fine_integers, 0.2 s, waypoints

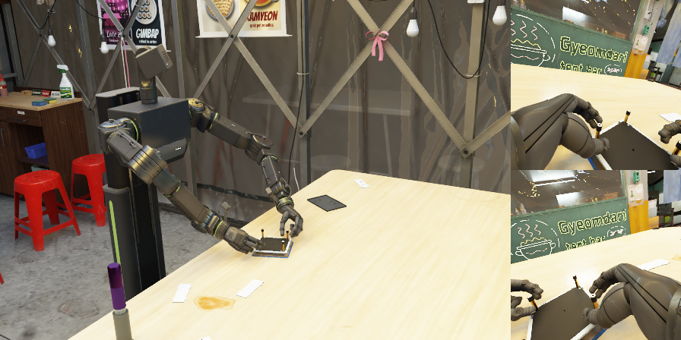R 591 -91 38, 49 66 -57, 84 -52 11, 24, tips 12 21 104, 20 57 105, 5 58 105, -8 34 55, -18 33 49. L 633 22 41, 13 -79 -59, -99 -7 -13, 24, tips 12 -21 105, 20 -57 105, 6 -57 105, -8 -34 55, -18 -33 49. Base. Camera 1543 -1431 837, -55 77 -31, 82 57 -5
59051,-9121,3775,-21488,-12808,-12105,2379,1248,2119,10435,1981,5736,10488,549,5780,10490,-821,3402,5459,-1797,3307,4940,63340,2152,4077,17090,-17045,9870,2366,1250,-2120,10458,1962,-5747,10505,561,-5744,10525,-800,-3367,5490,-1783,-3274,4949,0,0,0

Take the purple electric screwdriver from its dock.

58982,-9194,3847,-21486,-12809,-12105,2373,1246,2141,10436,1975,5751,10484,546,5791,10487,-823,3400,5452,-1793,3298,4917,63367,2261,4194,17089,-17044,9868,2403,1224,-2127,10495,1960,-5757,10503,562,-5821,10553,-799,-3360,5518,-1779,-3276,4950,3,-12,4
